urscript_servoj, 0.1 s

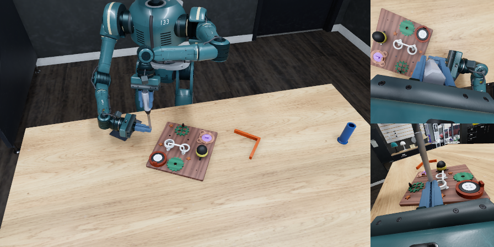R joints 36 10 -34 64 -70 66 -87, 520 50 97, 0 100 -10, 100 0 0, 2. L joints 100 23 -89 92 -99 88 -111, 530 59 258, 34 0 -94, 0 -100 0, 28. Torso joints 356. Base. Camera 1373 361 1044, -69 -11 -72, -15 99 -1
servoj([0.6243, 0.1772, -0.5916, 1.1153, -1.2254, 1.1453, -1.5123]) # right
rq_move(251) # right
servoj([1.7505, 0.4012, -1.5449, 1.6099, -1.7243, 1.5383, -1.9300]) # left
rq_move(191) # left
set_torso([0.356])
set_base([0.000, 0.000, 0.0000])

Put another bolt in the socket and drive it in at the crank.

servoj([0.6229, 0.1773, -0.5905, 1.1147, -1.2238, 1.1464, -1.5141]) # right
rq_move(255) # right
servoj([1.7562, 0.4010, -1.5405, 1.6093, -1.7188, 1.5438, -1.9318]) # left
rq_move(254) # left
